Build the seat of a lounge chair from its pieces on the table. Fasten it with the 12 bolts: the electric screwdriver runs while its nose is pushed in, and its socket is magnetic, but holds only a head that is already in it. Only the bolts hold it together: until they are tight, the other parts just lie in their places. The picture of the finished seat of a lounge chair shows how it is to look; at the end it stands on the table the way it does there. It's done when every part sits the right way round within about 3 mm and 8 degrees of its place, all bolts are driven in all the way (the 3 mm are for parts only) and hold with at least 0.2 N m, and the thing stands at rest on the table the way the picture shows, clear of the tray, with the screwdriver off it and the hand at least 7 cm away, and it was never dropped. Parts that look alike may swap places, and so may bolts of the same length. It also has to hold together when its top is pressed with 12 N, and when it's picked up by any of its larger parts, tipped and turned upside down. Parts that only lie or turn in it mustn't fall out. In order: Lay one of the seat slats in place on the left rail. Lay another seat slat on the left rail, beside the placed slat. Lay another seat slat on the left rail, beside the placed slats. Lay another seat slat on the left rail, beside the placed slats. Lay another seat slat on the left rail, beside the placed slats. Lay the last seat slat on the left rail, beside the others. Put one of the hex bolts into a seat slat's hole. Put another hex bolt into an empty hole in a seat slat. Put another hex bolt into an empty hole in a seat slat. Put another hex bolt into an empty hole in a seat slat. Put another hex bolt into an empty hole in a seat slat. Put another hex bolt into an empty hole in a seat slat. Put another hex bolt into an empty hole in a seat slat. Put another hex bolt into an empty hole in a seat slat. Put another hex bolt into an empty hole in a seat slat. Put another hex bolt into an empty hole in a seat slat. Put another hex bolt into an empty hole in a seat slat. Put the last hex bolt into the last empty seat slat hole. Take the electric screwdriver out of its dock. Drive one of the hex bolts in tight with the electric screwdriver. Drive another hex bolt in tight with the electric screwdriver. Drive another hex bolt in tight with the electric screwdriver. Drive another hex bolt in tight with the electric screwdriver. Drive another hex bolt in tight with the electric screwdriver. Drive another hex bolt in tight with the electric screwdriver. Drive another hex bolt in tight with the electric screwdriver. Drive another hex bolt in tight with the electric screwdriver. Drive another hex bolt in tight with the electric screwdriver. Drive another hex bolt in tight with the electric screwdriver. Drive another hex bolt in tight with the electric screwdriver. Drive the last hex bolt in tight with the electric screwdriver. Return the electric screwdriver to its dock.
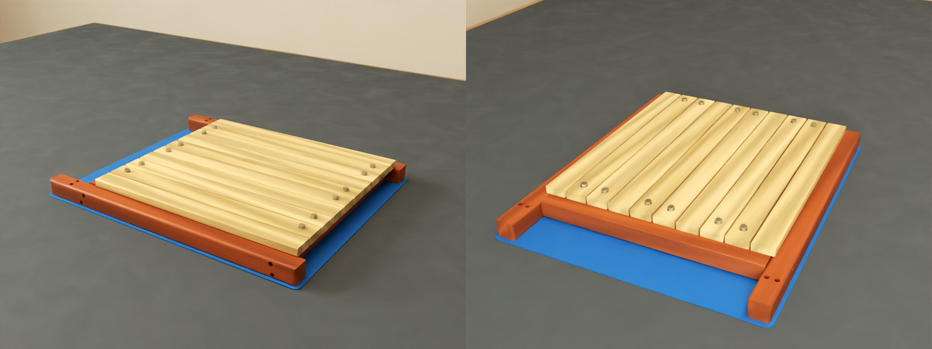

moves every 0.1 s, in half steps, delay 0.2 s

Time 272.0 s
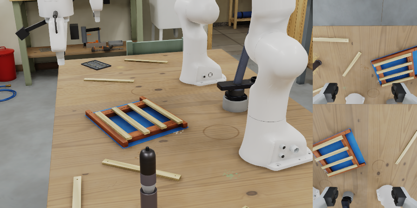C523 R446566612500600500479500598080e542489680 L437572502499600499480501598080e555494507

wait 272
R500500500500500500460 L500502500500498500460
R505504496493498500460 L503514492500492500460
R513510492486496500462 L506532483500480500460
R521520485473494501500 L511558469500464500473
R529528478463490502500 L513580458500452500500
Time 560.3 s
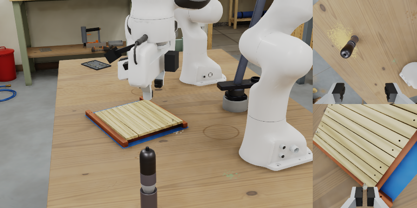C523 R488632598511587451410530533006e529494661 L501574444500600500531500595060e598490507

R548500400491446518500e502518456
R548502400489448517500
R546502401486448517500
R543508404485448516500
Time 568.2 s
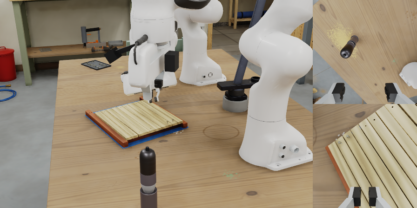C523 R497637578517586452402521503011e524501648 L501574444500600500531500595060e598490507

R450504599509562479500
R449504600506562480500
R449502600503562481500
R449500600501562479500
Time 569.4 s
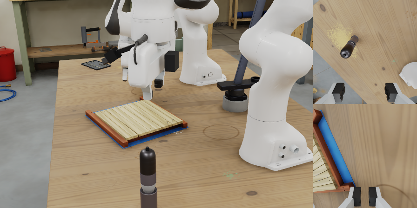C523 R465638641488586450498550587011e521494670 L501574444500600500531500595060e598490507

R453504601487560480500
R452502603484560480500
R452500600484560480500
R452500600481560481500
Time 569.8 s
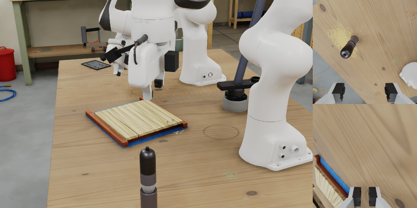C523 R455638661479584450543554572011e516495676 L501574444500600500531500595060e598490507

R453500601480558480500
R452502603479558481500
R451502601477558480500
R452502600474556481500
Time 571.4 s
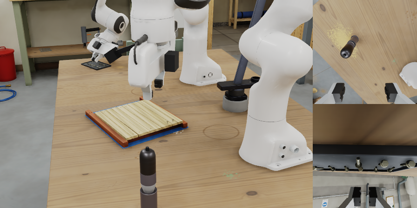C523 R417646739445567450568500426011e487518703 L501574444500600500531500595060e598490507

hold
hold
hold
R500500500
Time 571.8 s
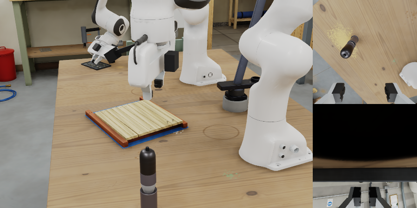C523 R416648739444566450566499425011e485520704 L501574444500600500531500595060e598490507

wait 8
R500500500500498500500
R502502501500488500500
R501506503500480500500
R499510504500484500500
R501512503
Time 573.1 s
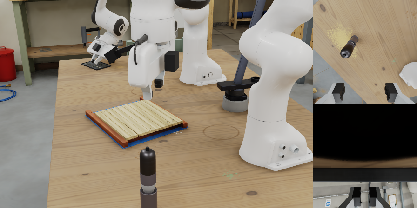C523 R416648739446566449569500427011e485521704 L501574444500600500531500595060e598490507

R502510501
R500508500
hold
R500500500
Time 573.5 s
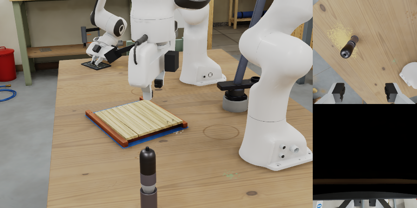C523 R417651740450566445574499432011e483523706 L501574444500600500531500595060e598490507

hold
hold
R500500500500500500489e505496508
hold
hold
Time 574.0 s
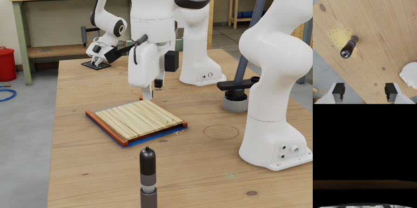C523 R416651740449566445573500432011e483524706 L501574444500600500531500595060e598490507

hold
hold
hold
hold
hold
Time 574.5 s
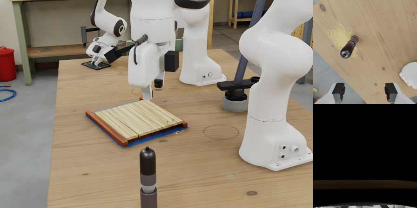C523 R417651740449566445573500432006e484523707 L501574444500600500531500595060e598490507

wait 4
R500498500
R500490500
R501476498503496502500
R503458492510488507500
R511446476518476512500
R522442448525464516500
R531450423528456519500
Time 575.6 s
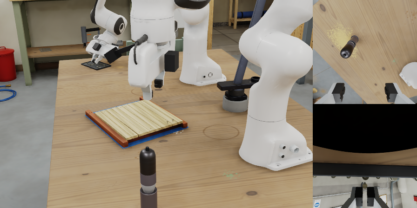C523 R417646739450567445576503435006e486520706 L501574444500600500531500595060e598490507

R536464409530452520500
R540478402530450520500
R542488399527450520500
R542494399527448520500
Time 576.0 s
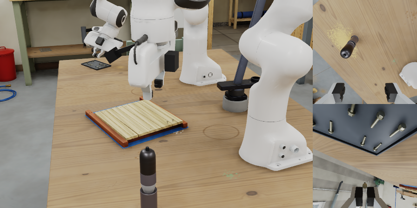C523 R423636726456571445589526462006e496508698 L501574444500600500531500595060e598490507

R542498399525448521500
R539498399525448521500
R541498400523448520500
R541498398523448520500
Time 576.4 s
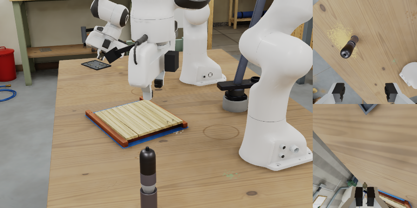C523 R432634705464576445590544503006e505501691 L501574444500600500531500595060e598490507

R542500399520448520500
R542500399519446522500
R544498400517446521500
R542496399516446520500
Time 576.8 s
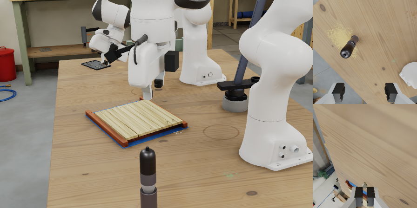C523 R440634684472580446573554542006e512496685 L501574444500600500531500595060e598490507

R541496400516444520500
R540498402513444520500
R538498401511444519500
R541498400511446519500
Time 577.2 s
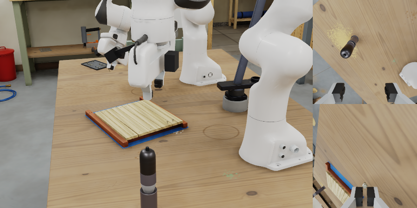C523 R449633663481583447541556572006e518494680 L501574444500600500531500595060e598490507

R542498399510444521500
R543500401507444522500
R543500401504444519500
R544498400504444519500
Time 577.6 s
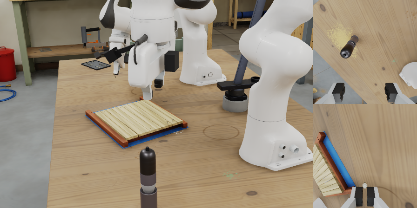C523 R458633643490585448499552585006e522493674 L501574444500600500531500595060e598490507

R545496398504444519500
R548496397502444518500
R547496399501444520500
R543496401499442521500
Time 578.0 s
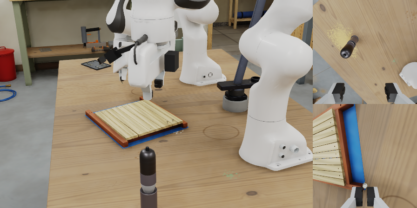C523 R467632622498586449458546578006e523494668 L501574444500600500531500595060e598490507

R540496402497442519500
R539498404497444519500
R542498403495444518500
R546498401492444519500
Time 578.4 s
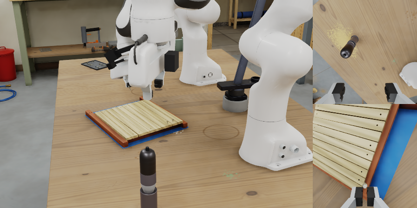C523 R476632601507586450423537552006e523495662 L501574444500600500531500595060e598490507

R546498401492444519500
R546500401490444520500
R544500402488444518500
R543502401488444518500
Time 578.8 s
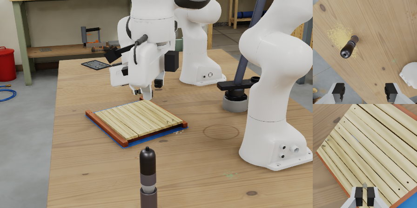C523 R486631580516586452405526515006e522499655 L501574444500600500531500595060e598490507

R540504402488444518500
R538512405486448517500e488534452
R536524416485452516500
R531530434487462513500
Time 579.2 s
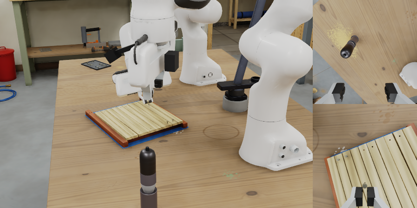C523 R495632560525585454405512472006e519504646 L501574444500600500531501595060e598490507

R513528465491478506500
R500518488
R494510501497500501500
hold
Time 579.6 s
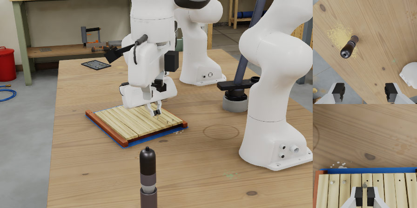C523 R501637546530584454416501446006e516511638 L501574444500600500531501595060e598490507

hold
hold
hold
R500500500
hold
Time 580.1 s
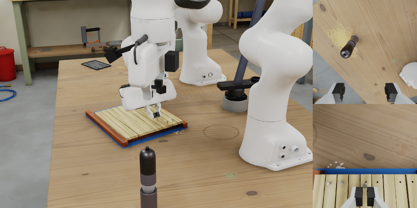C523 R501638546530583453416500446006e515512637 L501574444500600500531500595060e598490507

R500500500502498501500
hold
R500500500500500500500
R500500500
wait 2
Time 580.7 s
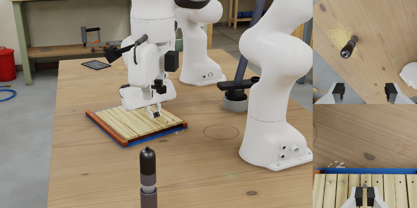C523 R501638546530584454416500445006e515512637 L501574444500600500531500595060e598490507

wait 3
R497502501
R496506502
R496514502
R497520501
R498520499
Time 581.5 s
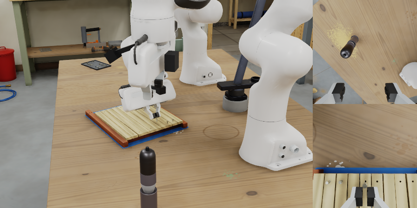C523 R500639546530584454416500445006e515512637 L501574444500600500531500595060e598490507

R500516500
R500510500
hold
R498504499
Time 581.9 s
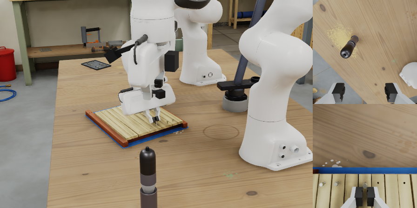C523 R500643546530583454416500445006e513515635 L501574444500600500531500595060e598490507

R498504499
R500506500
R500504500
R500504500
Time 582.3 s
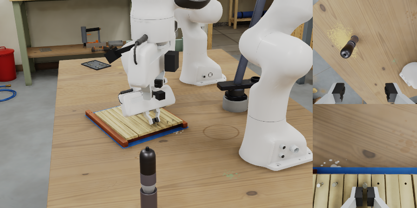C523 R500644546530583454416500445006e512515635 L501574444500600500531500595060e598490507

hold
R500504500
hold
R500500500500500500514e465508518
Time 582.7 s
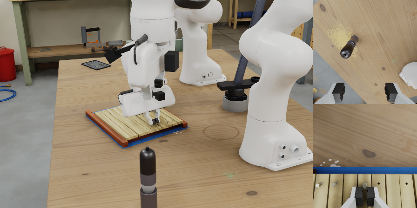C523 R500645546530583454416500445006e512516635 L501574444500600500531500595060e598490507

R500500500500500500505
hold
L500500500
hold
